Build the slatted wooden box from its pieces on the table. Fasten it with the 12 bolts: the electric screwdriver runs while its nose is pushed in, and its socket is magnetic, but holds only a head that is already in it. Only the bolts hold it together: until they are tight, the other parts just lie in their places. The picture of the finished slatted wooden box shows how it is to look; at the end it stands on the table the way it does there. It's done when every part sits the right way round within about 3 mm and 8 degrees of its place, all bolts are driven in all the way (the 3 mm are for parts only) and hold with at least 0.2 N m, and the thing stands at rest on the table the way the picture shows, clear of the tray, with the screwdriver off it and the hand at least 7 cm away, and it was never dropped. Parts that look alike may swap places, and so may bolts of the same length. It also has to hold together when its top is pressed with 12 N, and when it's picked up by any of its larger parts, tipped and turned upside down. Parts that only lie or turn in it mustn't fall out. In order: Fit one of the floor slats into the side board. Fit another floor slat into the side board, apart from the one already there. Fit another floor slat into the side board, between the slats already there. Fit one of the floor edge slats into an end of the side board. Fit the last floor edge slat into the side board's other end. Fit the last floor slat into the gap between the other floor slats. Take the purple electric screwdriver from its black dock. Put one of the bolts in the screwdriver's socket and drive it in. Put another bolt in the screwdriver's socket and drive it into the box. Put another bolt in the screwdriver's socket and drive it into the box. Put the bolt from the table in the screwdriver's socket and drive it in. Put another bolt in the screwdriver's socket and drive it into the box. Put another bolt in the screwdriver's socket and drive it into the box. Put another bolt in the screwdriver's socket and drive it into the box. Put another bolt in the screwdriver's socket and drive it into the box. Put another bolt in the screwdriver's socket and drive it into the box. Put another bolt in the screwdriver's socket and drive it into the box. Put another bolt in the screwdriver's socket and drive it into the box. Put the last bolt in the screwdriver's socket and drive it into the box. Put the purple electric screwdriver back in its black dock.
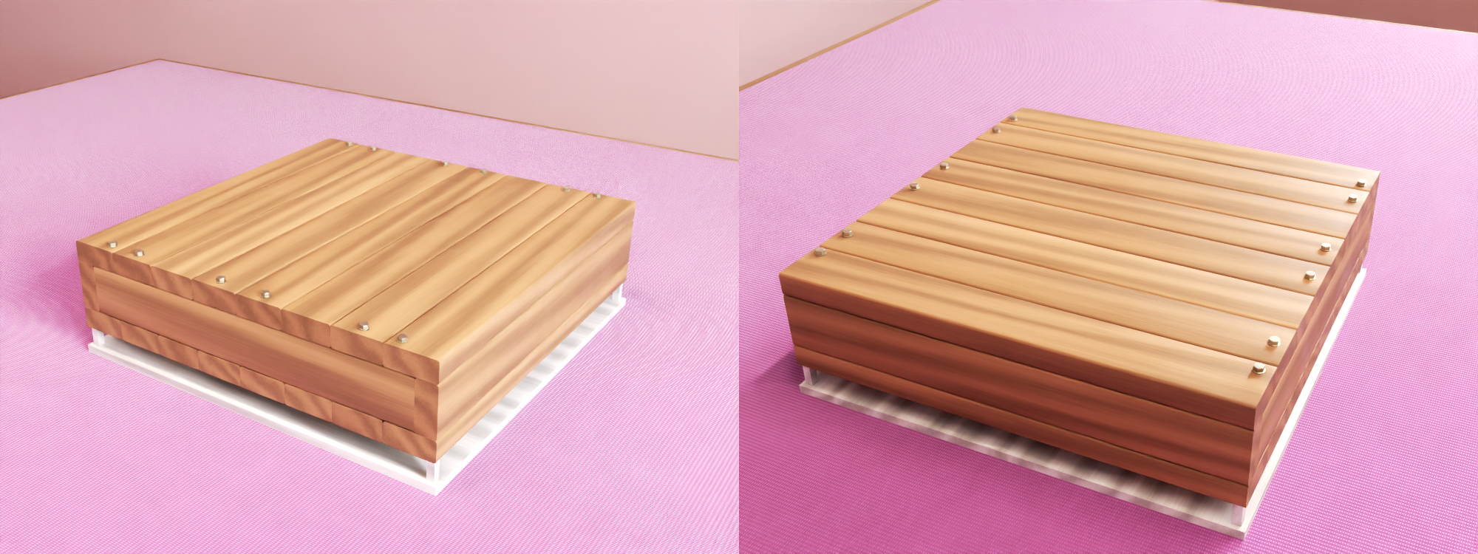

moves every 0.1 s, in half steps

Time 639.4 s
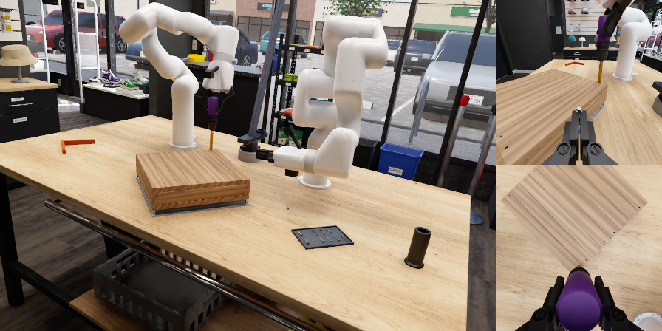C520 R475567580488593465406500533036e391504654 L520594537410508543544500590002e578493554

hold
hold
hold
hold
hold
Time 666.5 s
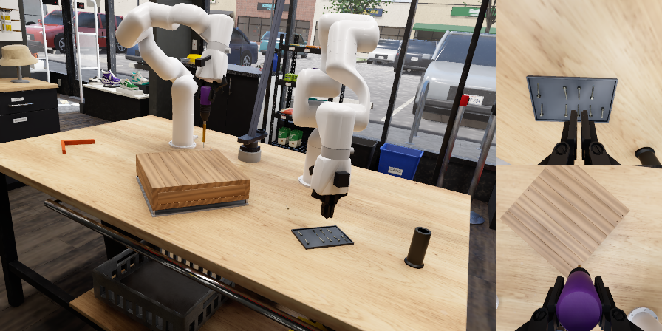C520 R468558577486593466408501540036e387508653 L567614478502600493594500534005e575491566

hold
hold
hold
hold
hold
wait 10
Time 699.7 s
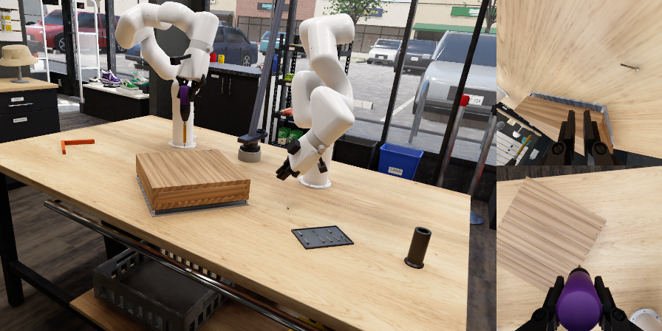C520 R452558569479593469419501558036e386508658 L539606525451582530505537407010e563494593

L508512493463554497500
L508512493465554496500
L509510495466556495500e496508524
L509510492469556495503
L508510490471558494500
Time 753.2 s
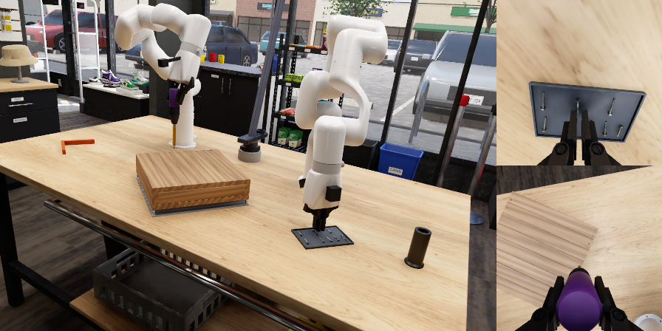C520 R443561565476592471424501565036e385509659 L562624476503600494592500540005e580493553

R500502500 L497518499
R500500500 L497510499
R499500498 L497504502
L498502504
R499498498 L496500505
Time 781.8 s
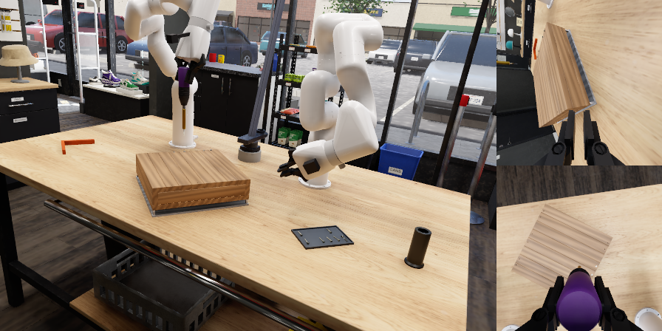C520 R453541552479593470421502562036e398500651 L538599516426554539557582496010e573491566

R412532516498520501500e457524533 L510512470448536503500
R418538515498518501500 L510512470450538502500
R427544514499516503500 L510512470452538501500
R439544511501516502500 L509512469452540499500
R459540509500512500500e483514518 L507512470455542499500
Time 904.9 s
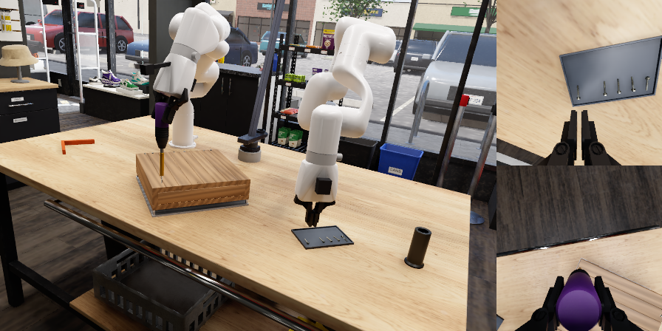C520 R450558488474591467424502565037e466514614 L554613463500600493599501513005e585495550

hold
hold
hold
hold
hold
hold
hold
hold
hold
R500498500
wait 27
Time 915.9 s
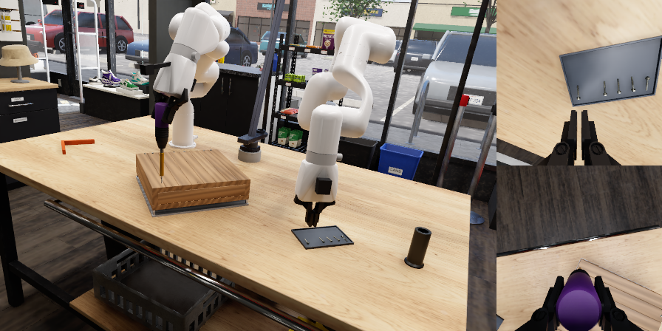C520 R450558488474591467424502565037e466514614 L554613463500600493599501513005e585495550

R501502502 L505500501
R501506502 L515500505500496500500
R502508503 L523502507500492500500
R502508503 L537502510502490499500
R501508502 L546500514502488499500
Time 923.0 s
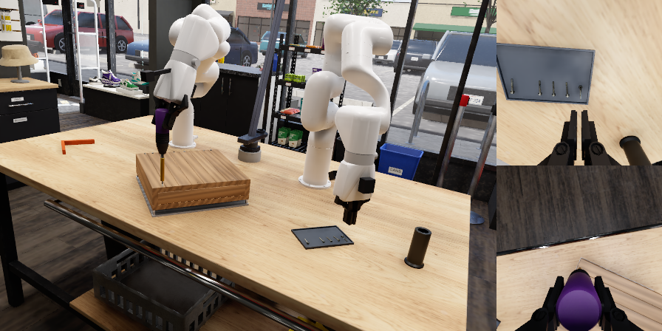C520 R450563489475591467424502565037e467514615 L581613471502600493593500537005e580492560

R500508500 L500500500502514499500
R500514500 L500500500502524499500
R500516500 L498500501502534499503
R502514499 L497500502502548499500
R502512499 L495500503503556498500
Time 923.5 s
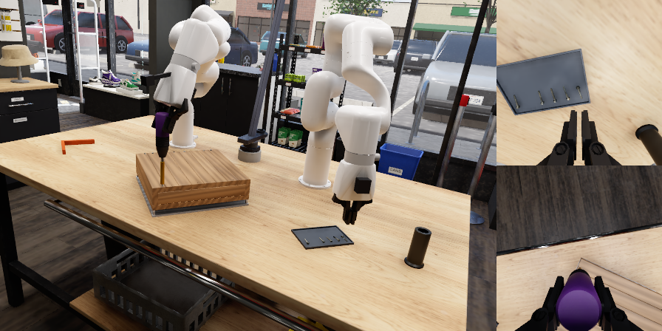C520 R450565489475591468424502565037e468514615 L581613471501600494600499507006e580492560

R502516499 L495500503503560498500
R502518499 L494498501503564498503
R500516500 L496500500503564498500
L496500500503564498500
L495500503504564500500
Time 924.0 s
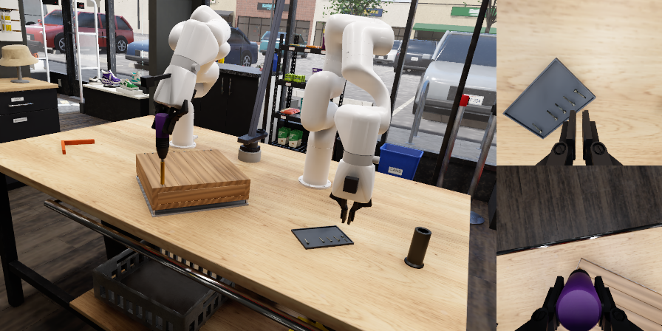C520 R450566488475591468424502565037e468514614 L580613472501600497587498452007e580492559

R500514500 L494500501503566501500e511500498
R500514500 L496500500503564501500
L497500502503564501500
R500516500 L494498501503564501500
L496502505503564501500
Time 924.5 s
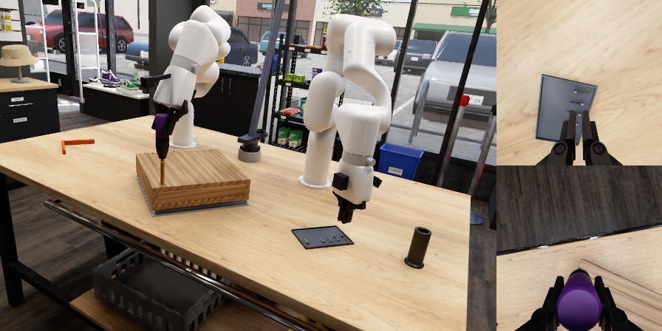C520 R450566488475591468424502565037e468514614 L578613473499600500547500412007e582492559

L497500502503566501500
L495500503503566501506
R501516502 L495500503503562501500
L495500503502562503500
L494500501502564503500
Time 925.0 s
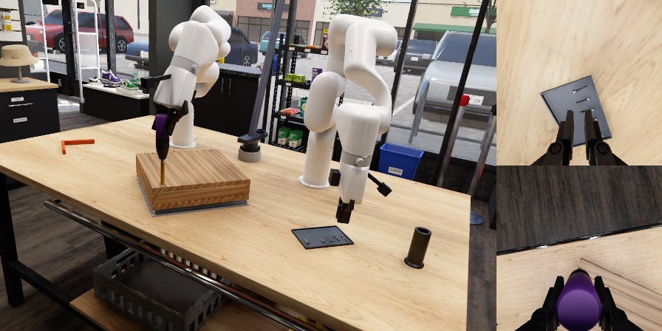C520 R450566489475591467424502565037e468514615 L577613473498600502490502401013e583492558

L494500501501566502494e517502497
L494500501501564502500
R501516502 L496500500502564503500
L493500500502564503500
R502516499 L494500501502562503500
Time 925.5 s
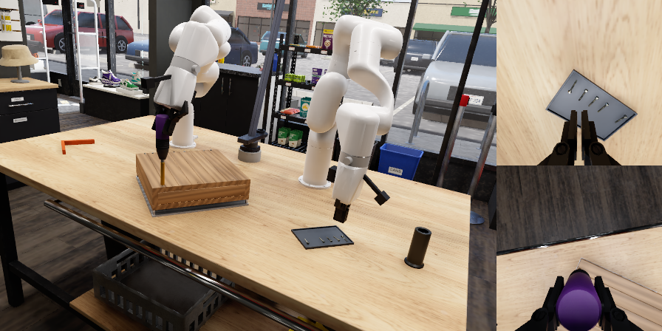C520 R450567489474591467424502565037e468514615 L576613473498600505436502423005e587493557

R502516499 L494500501502560503500
L497500502500556504500
L497500502500546504500
L498498501501532502500
L497498499501522502500
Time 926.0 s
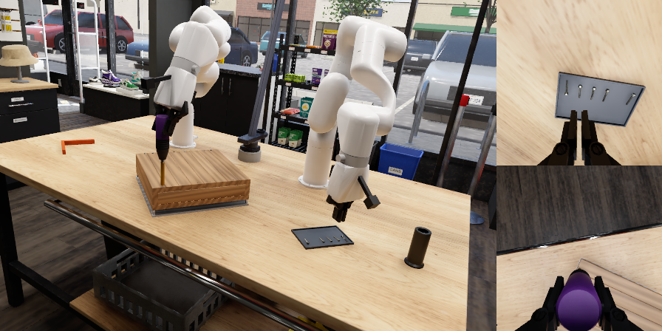C520 R450567489474591468424502565037e468514614 L575613474497600506411500455005e591494557

R500516500 L498500501501514502500
R501516502 L501502502
R501516502
R503516501
R502518499
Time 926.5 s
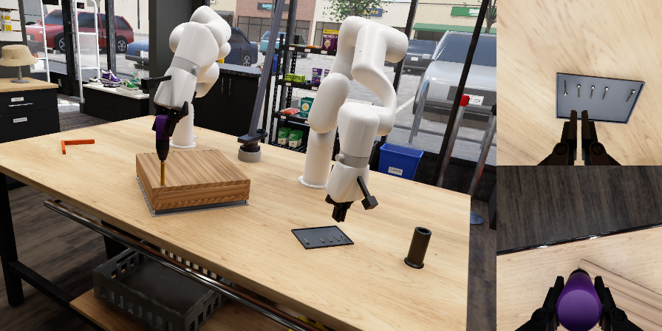C520 R450567489474591467424502565037e468514615 L575613474497600507409500459005e592494556

hold
hold
hold
R501516502
hold
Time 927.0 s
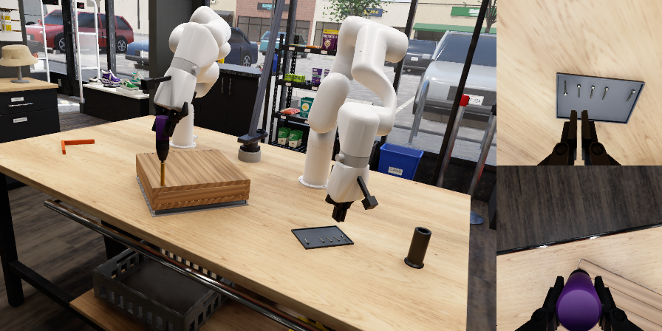C520 R450567489474591468424502565037e468514614 L575613474497600507409500459005e592494556

R501516502
R501518502
hold
hold
hold
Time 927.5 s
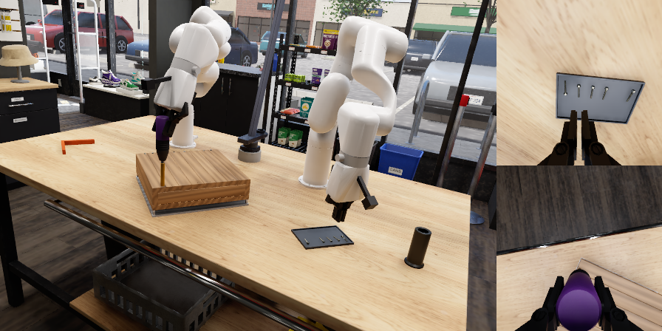C520 R450567489474591467424502565037e468514615 L575613474497600507409500459005e592494556

hold
hold
hold
hold
hold
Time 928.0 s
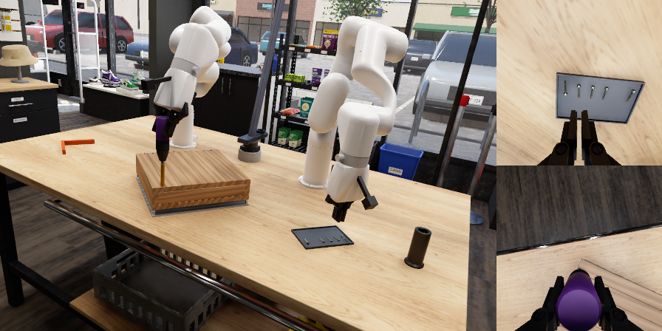C520 R450568489474591467424502565037e468514615 L575613474497600507409500459005e592494556

hold
hold
hold
hold
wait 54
R501514502 L500502500
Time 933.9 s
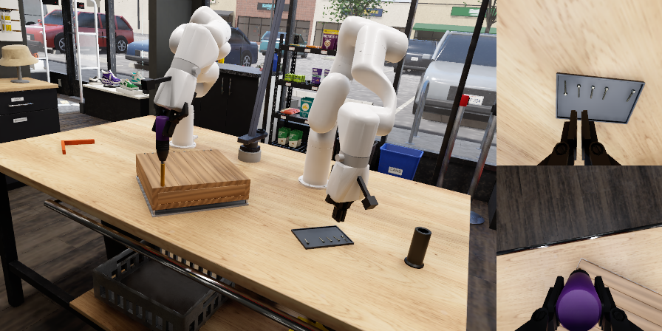C520 R450568489474591467424502565037e468514615 L575613474497600507409500459005e592494556

R501510502 L500512500
R499502503 L500526500
R501490502 L498542501
R506476506500498500500 L500548500
R514456512502494499500e499490510 L501544502
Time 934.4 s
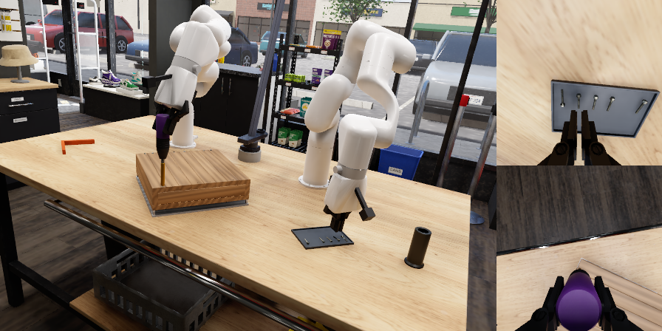C520 R451565490474591466423502564037e468513616 L575622474497600507409500459005e598497551

R527436521503492498500 L501532502
R538438528502490499500 L498522501
R554446535500488500500 L500514500
R564454543501486502500 L501508497
R568460550501484502500 L502504496
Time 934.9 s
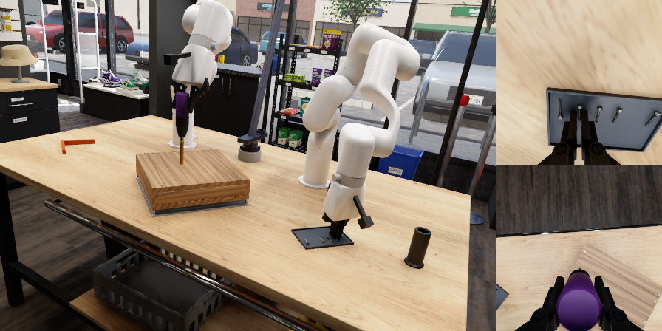C520 R463551498478591465417502555037e467507624 L575627474497600507409500459005e600500547

R570472553502484499500e501474551 L501502495
R573480554502486499500 L501500495497500499500
R573484554502486499500 L501502497496500498500
R575484555500484500500 L499502498493500497500
R576486556500484500500e491480543 L500502500493500497500
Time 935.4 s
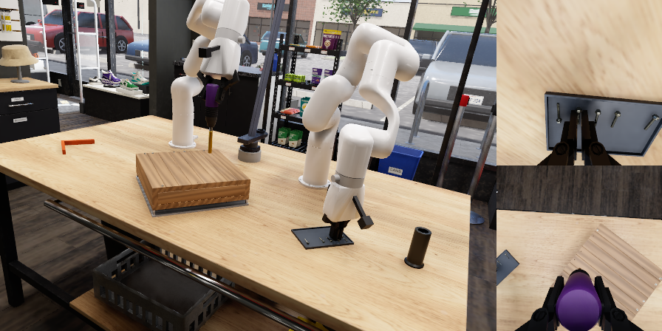C520 R480547511483591463410502545037e466501637 L575627473498600505409500459005e600500547

R579490557500484500500 L502502499493500497500
R576490559502484499500
R572488557500484500500
R572490557500484500500e487490529
R573492554501486502500
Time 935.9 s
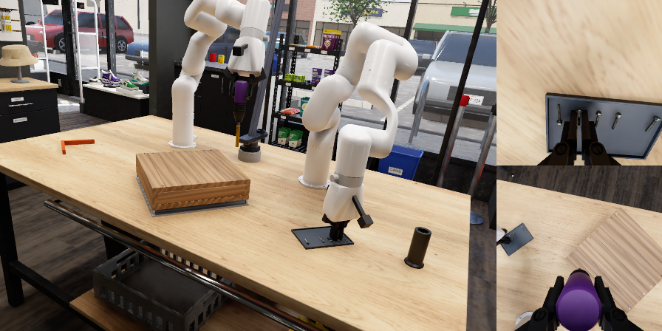C520 R500544526489591460405502531037e462496646 L575627473499600502409500459005e599499547

R568492550500486500500
R565494545500488500500
R553496538500490500500
R545494531500490500500
R526494519
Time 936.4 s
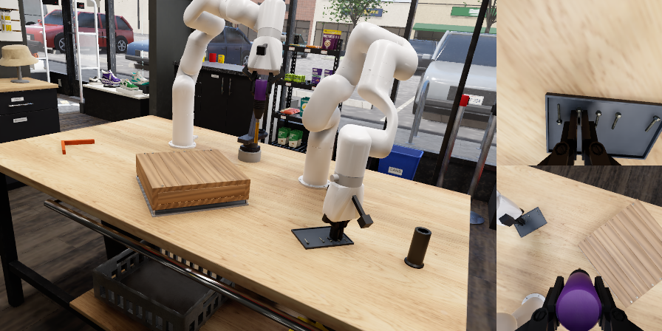C520 R515543537493591459402502520037e460495650 L575627473499600502409500459005e599499547

R517498513500496500500
hold
hold
hold
hold
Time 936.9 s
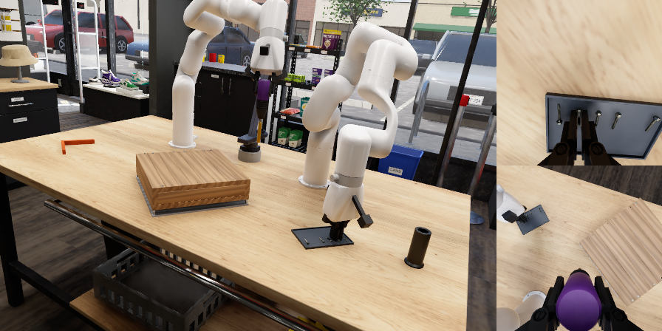C520 R517543539494591459402502519037e460495650 L575627473499600502409500459005e599499547

hold
hold
hold
hold
L500500500500500500495
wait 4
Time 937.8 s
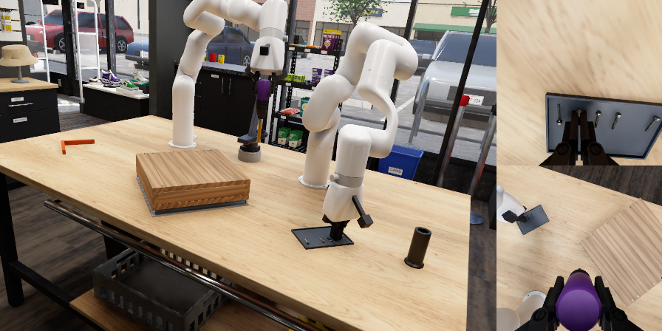C520 R517543539494591459402502519037e460495650 L575627473499600502409500459002e599499547

hold
hold
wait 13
L500498500
L501492502
L502484499500498500500
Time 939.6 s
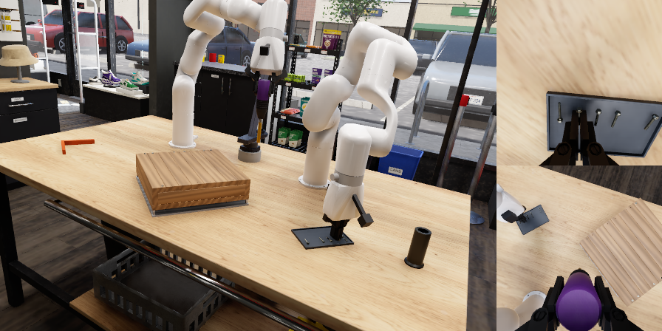C520 R517543539494591459402502519037e460495650 L575627473499600502409500459002e599499548

L500476496501494502500
L497468490502488503500
L493462485506480506500
L488460484508470509500
L482462483512458512500
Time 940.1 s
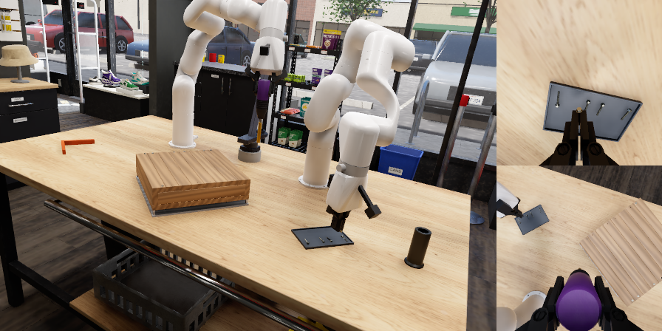C520 R517543539494591459402502519037e460495650 L573618470494600505418498443002e596497551

L473464483514450515500
L468468486518446517500
L465470493521442515500e511506491
L462472502523442514500
L460472511524442513500
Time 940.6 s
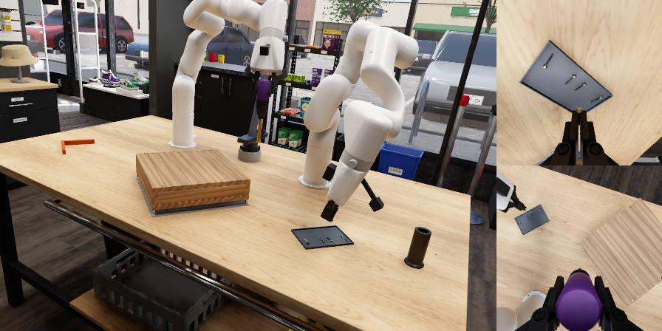C520 R517543539494591459402502519037e460495650 L564609468476596514456502410002e597497550

L462472518526444512500
L463474525528444511500
L464478529530446510500
L461482533532448511500
L464484536536446509500
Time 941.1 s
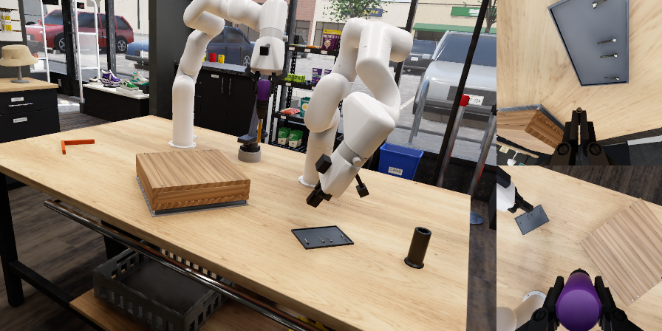C520 R517543539494591459402502519037e460495650 L555603475458588522504526403002e593495553

L465484538537448508500
L470484539536450506500
L473486540539450507500e489494513
L472488543541452506500
L474490546545454505500
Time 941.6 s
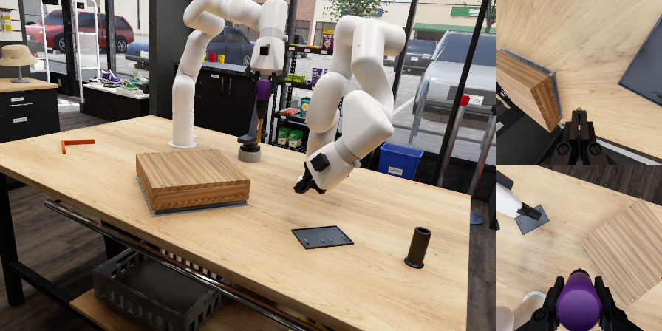C520 R517543539494591459402502519037e460495650 L547600486443577529541557429002e588493556

R500498500 L473490544547458504500
L477490542549458503500
L474492546548460501500
L474490549549460500500
L478490544550462502500
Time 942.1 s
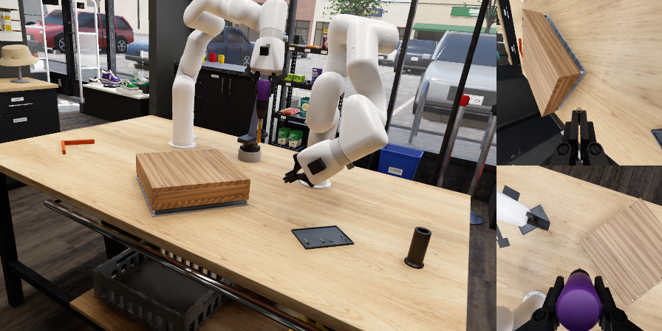C520 R517543539494591459402502519037e460495650 L540597498430562535558578479002e583492559

L478490544554464500500
L477492547556468499500
L477494551556470499500
L482496548556470499500
L482496551557472498500
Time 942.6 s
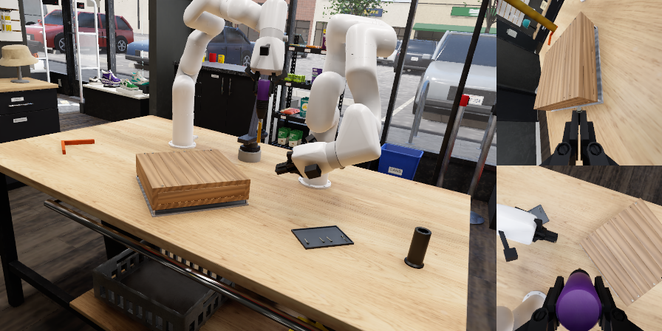C520 R517543539494591459402502519037e460495650 L534595510419544540558574535002e582492560

L482494548559476497500
L482494551559478497500
L482496551559480497500
L483498550559484497500e530506491
L485496549561486496500
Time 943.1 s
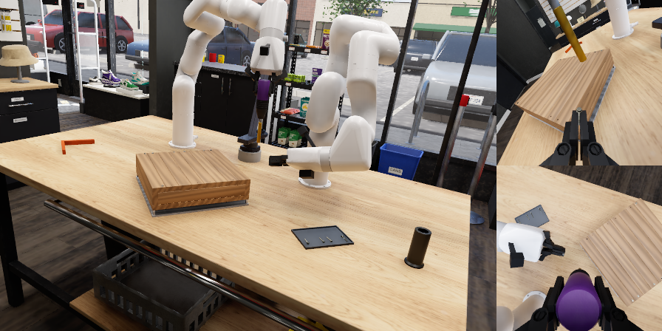C520 R517543539494591459402502519037e460495650 L530594523413524543549540577002e585492558

L482496548559488497500
L480496545553490496500
L478498541545492496500
L476500533533496496500
L475502529522498498500e515504493
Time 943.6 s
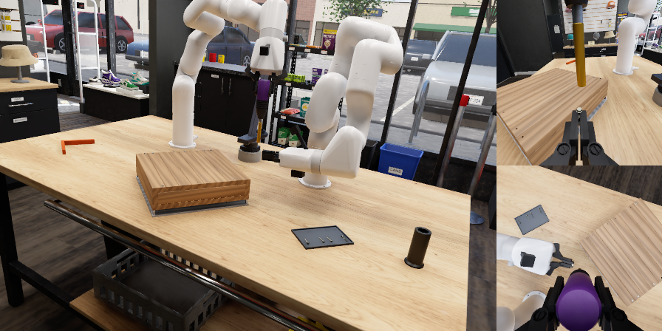C520 R517543539494591459402502519037e460495650 L524594533411510544544504590002e591494556

L477502521513498499500
L480500517
L486500511
L492500507
hold
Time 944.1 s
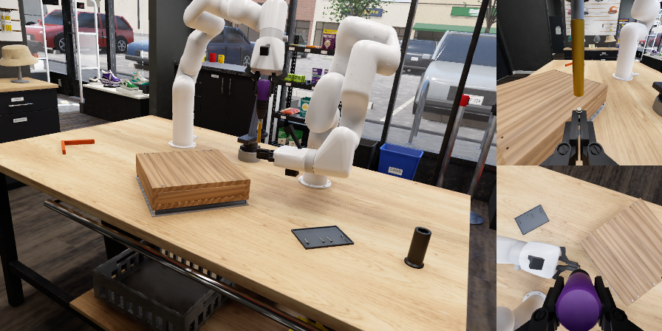C520 R517543539494591459402502519037e460495650 L520594537410508544544501590002e590494556

L498500501
hold
hold
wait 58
R503500501
R503506501e509502504
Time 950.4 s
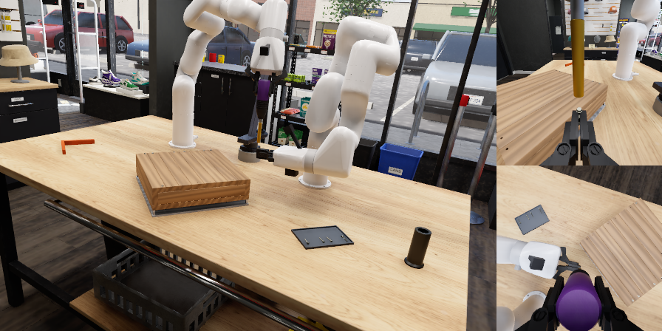C520 R517543539494591459402502519037e460495650 L520594537410508543544501590002e590494556

R503512501
R501518502
R498516501
R499514503
R501506502
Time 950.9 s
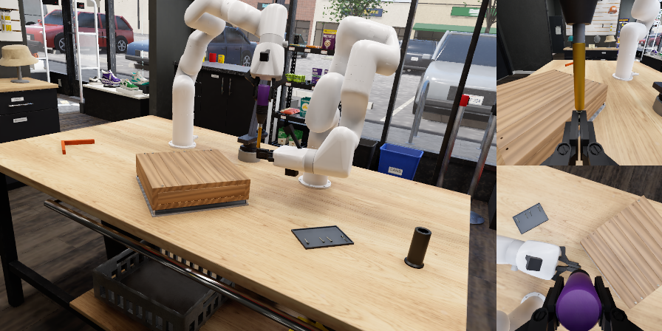C520 R518547539494591459402502519037e461495651 L520594537410508543544501590002e590494556

R500508500
R500506500
R500506500
R499506503
R501508502
